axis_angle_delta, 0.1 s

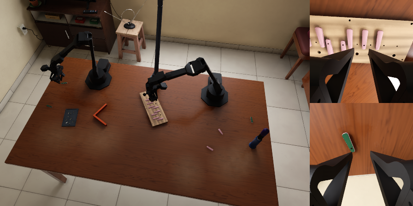R 166 -744 55, 7 -14 -99, 100 2 7, 32. L 226 6 74, 0 0 -100, -87 -49 0, 26. Camera 1114 200 1395, -54 -10 -83, -18 98 -1

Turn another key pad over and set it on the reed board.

right position: -0.2 0.0 -0.5; rotation: -0.04 -0.20 -0.98 14.6; gripper: 3.4
left position: 0.0 0.0 0.0; rotation: -0.97 -0.25 -0.02 0.1
